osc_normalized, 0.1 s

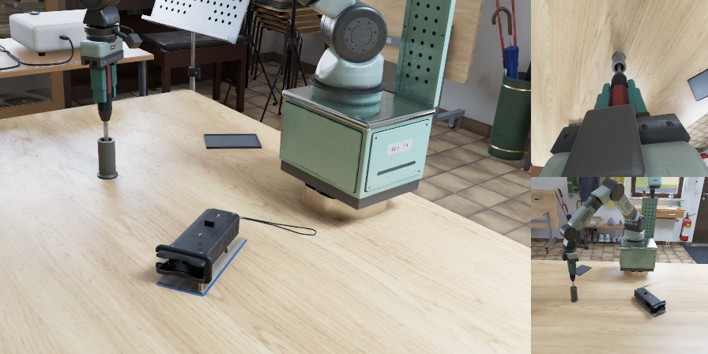R 384 -397 958, -1 0 -100, -85 -53 0, 30. Camera 1019 914 1405, -59 -70 -40, -78 63 6

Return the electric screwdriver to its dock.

[0.002, 0.000, -0.076, 0.000, 0.000, 0.000, 1.00]
